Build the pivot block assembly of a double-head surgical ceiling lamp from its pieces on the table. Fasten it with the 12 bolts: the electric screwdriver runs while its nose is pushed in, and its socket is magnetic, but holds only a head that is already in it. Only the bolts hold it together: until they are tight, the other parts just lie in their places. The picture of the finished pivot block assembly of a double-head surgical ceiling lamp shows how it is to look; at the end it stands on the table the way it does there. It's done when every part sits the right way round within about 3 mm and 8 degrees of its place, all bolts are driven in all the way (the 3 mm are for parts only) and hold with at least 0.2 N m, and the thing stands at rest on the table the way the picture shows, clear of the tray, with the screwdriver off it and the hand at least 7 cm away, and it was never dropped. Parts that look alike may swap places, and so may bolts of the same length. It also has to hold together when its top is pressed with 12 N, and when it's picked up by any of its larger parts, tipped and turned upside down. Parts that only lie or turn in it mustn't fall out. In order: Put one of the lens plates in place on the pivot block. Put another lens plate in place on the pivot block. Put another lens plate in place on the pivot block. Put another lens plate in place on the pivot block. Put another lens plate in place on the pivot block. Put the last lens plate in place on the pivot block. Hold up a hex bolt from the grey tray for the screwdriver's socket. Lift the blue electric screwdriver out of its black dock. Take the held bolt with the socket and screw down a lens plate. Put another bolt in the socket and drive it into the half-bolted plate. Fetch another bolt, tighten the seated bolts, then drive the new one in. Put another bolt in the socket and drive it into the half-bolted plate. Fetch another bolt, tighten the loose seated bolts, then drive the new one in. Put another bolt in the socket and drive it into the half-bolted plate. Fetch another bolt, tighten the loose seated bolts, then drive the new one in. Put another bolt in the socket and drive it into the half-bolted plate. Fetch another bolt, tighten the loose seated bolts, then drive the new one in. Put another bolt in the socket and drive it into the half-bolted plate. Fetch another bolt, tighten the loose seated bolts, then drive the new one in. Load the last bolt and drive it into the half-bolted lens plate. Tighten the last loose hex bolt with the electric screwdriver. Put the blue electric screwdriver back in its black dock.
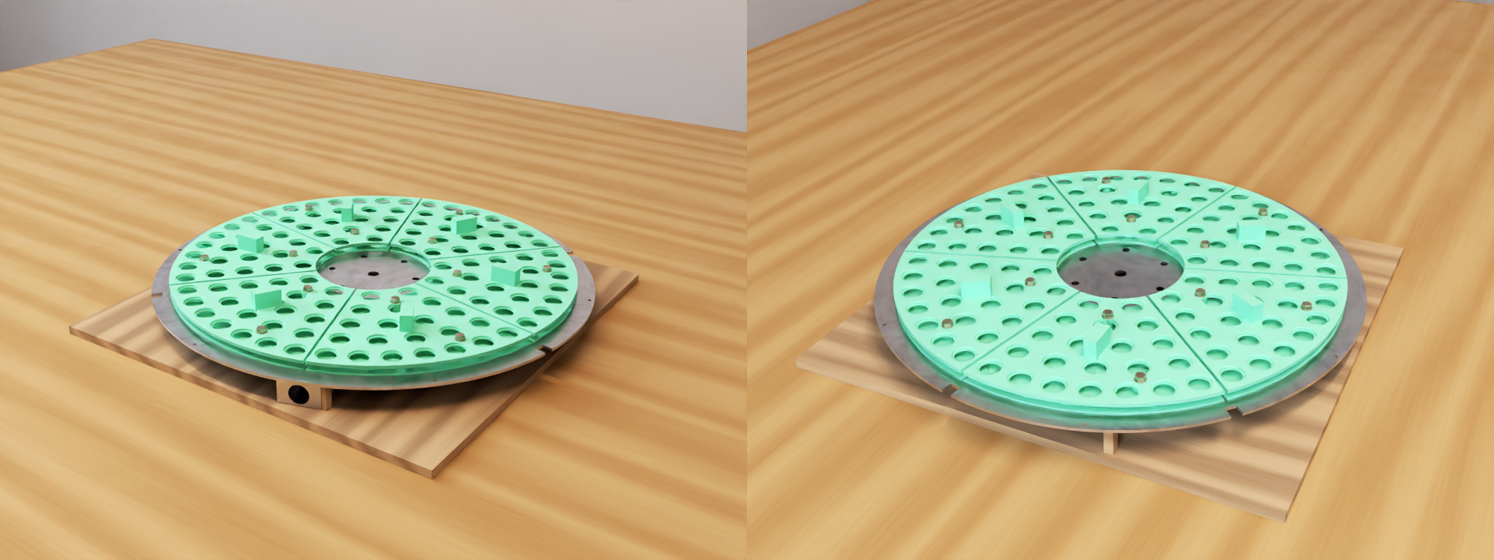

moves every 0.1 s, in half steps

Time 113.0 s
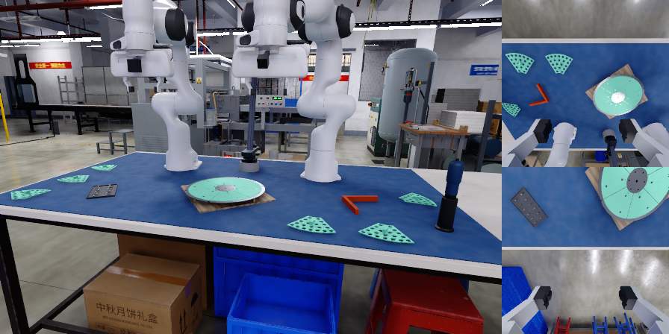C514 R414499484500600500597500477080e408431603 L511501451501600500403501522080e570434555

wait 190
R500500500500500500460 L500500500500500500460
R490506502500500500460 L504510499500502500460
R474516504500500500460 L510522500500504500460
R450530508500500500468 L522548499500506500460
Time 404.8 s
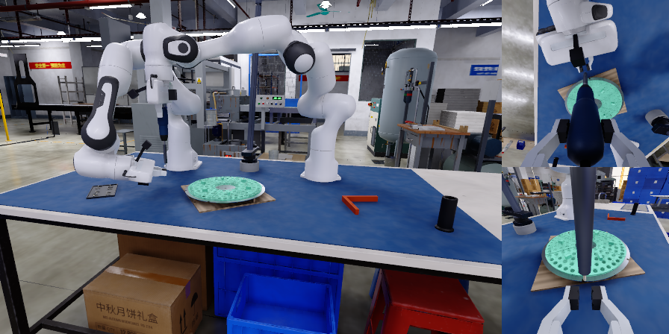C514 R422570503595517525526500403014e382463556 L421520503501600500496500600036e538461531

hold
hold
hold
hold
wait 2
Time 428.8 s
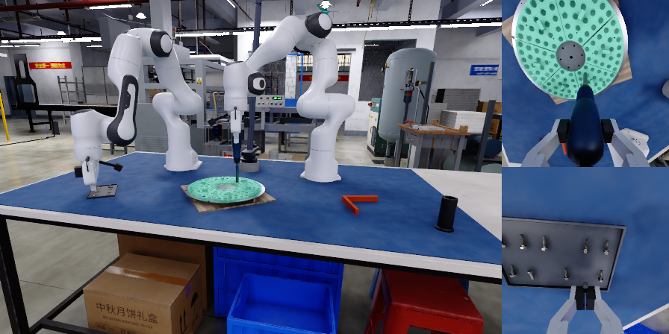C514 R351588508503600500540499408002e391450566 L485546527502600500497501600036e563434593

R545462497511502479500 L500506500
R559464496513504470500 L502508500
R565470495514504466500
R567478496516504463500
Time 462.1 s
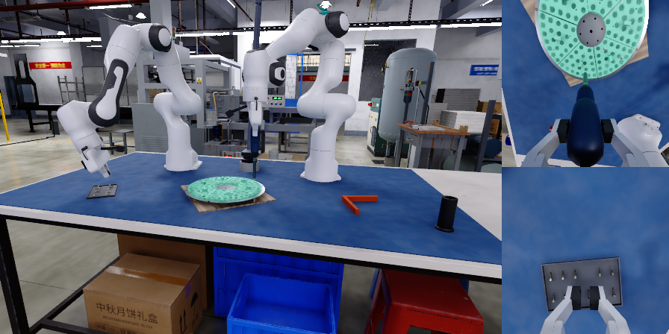C514 R360579519537592509525500403010e388443577 L502537514500600500497500600036e578432589

R435516520490500535500 L511520502
R447524519490500533500 L504510501
R460530514491500531500
R473530509494500526500
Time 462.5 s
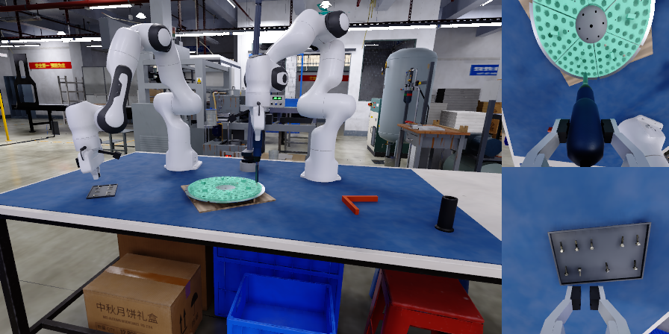C514 R346583524511599502525499403010e388443576 L505541514501600500497500600036e577431589

R483526506496500519500
R491520504497500513500
R495514503498500509500
hold
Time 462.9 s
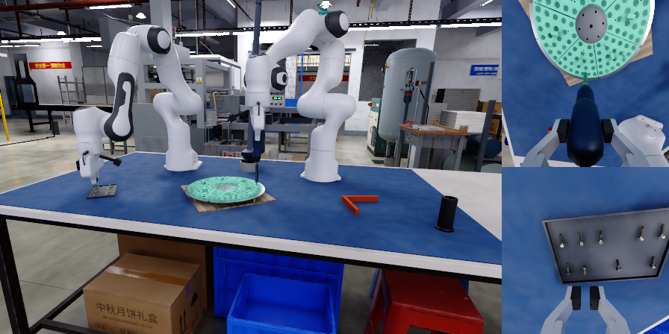C514 R343587525501600499525499403010e388445573 L505541514501600500497500600036e577431589

R500502500
hold
hold
hold
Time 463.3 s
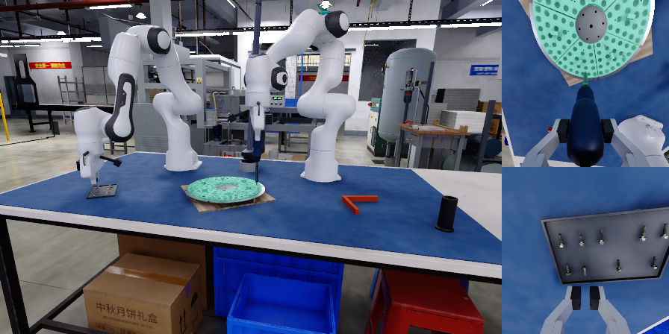C514 R343588525500600499525499403010e388446573 L505541514501600500497500600036e577431589

hold
hold
hold
hold
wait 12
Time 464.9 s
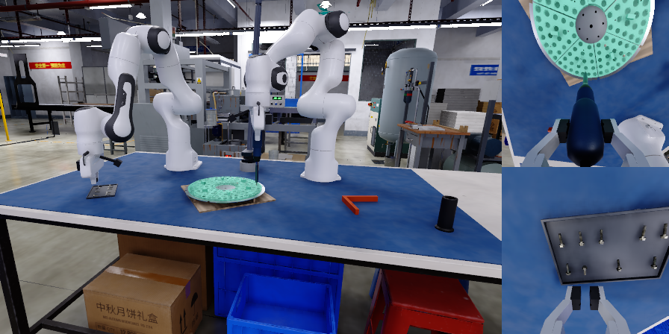C514 R343588525500600499525499403010e388446573 L505541514501600500497500600036e577431589

hold
hold
hold
hold
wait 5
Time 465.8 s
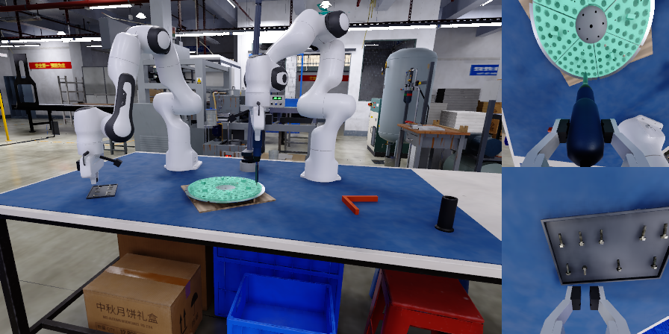C514 R343588525500600499525499403010e388446573 L505541514501600500497500600036e577431589

hold
hold
hold
hold
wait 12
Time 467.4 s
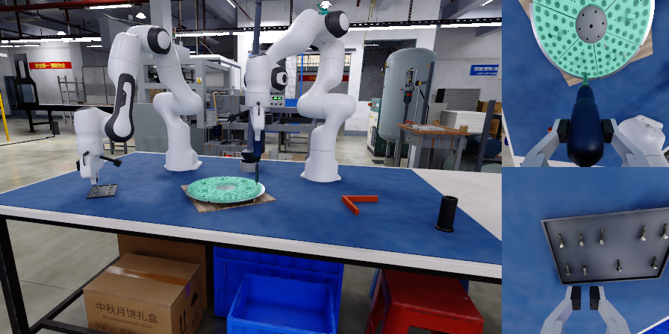C514 R343588525500600499525499403010e388446573 L505541514501600500497500600036e577431589

hold
hold
hold
hold
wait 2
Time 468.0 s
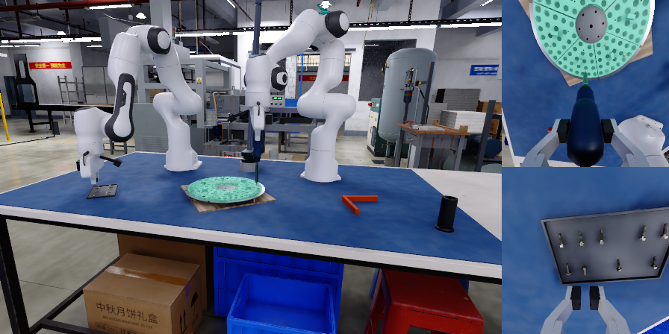C514 R343588525500600499525499403010e388446573 L505541514501600500497500600036e577431589

hold
hold
hold
hold
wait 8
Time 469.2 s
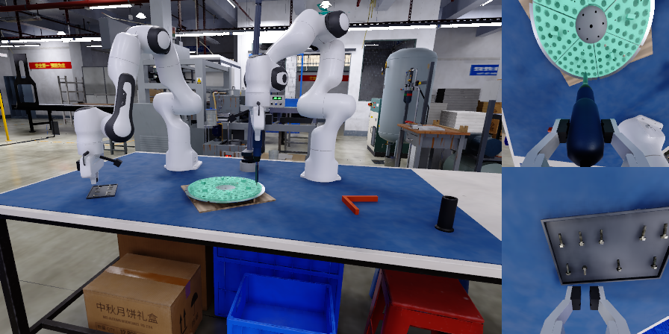C514 R343588525500600499525499403010e388446573 L505541514501600500497500600036e577431589

hold
hold
hold
hold
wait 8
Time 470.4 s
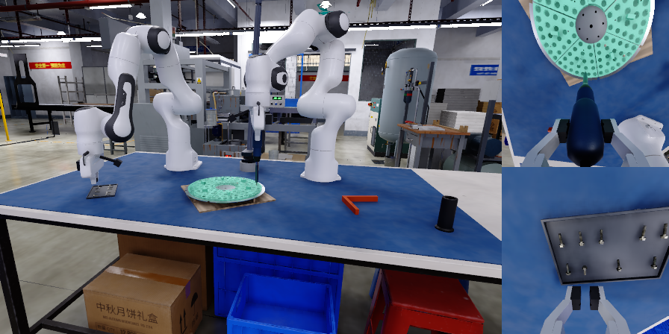C514 R343588525500600499525499403010e388446573 L505541514501600500497500600036e577431589

hold
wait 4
R500502500500498500500 L500500500
R500508500500496500500 L500504500
R500514500500494500500 L500506500
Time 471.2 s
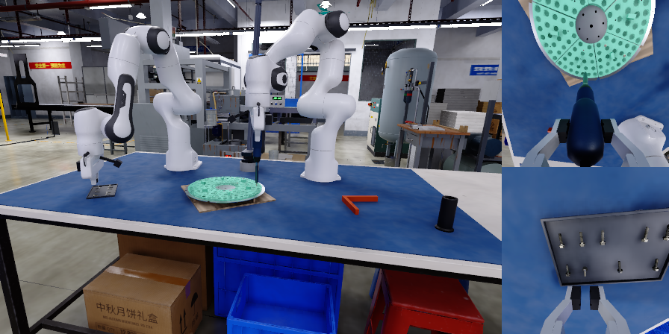C514 R343589525500600500527500404010e388446572 L505542514501600500497500600036e577431588

R500518500500494500500 L498506500
R500518500500496500500 L498506500
R499516502 L500506500
R500512500 L502504500
